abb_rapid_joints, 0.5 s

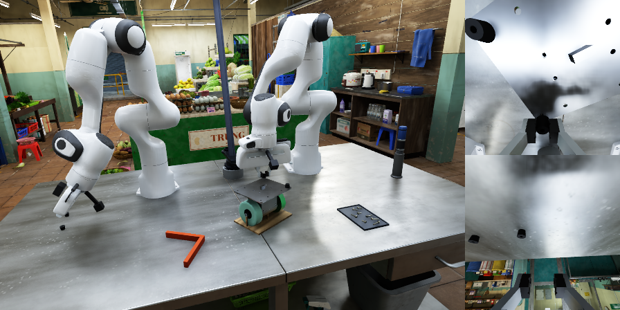R joints -2 9 -47 154 -118 20 -19, 304 -666 91, 0 -61 -79, 100 -4 4, 27. L joints 18 4 30 149 -2 28 50, 352 30 138, -1 -1 -100, 0 -100 1, 15. Camera 1300 -319 541, -92 23 -31, 25 97 -5
T_ROB_R: MoveAbsJ [-1.6,9.4,-47.4,154.3,-117.7,20.0,-19.1], vmax, fine, tool0;
T_ROB_R: g_MoveTo 27.2;
T_ROB_L: MoveAbsJ [18.3,3.5,29.5,149.0,-2.2,28.1,50.2], vmax, fine, tool0;
T_ROB_L: g_MoveTo 14.6;

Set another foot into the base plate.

T_ROB_R: MoveAbsJ [-11.9,22.6,-38.6,149.3,-140.4,21.4,4.3], vmax, fine, tool0;
T_ROB_L: MoveAbsJ [18.3,3.7,29.4,149.1,-2.7,27.8,50.6], vmax, fine, tool0;
T_ROB_L: g_MoveTo 0.3;
